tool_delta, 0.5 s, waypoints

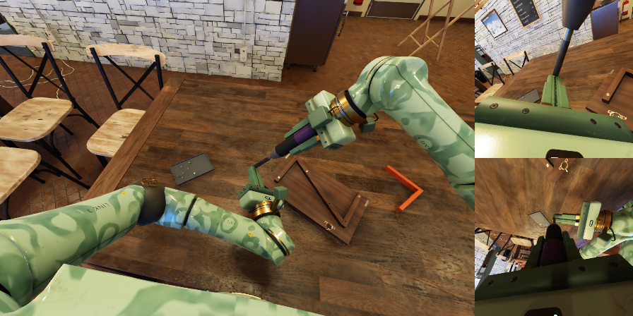R 134 354 316, -57 82 9, 21 25 -94, 33. L 46 483 319, -16 10 98, 82 56 8, 2. Base. Camera 1395, 0 79 61, 100 0 0

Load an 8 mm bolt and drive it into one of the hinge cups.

R499499500500500500490 L505500499506501498498 B500500500
